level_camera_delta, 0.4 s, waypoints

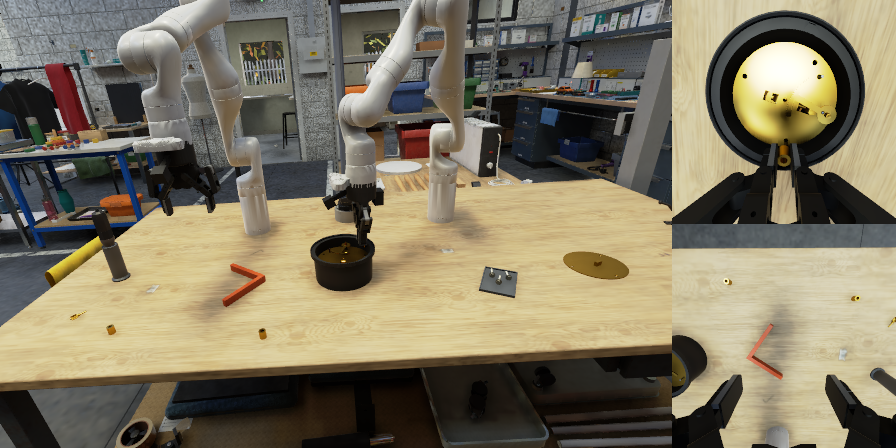R -341 250 713, 0 100 0, -100 0 -1, 85. L 42 385 810, -2 100 0, -16 -1 99, 13. Camera 501, -3 40 92, 100 7 0

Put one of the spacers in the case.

R500500500500500500500 L502512505500499500487
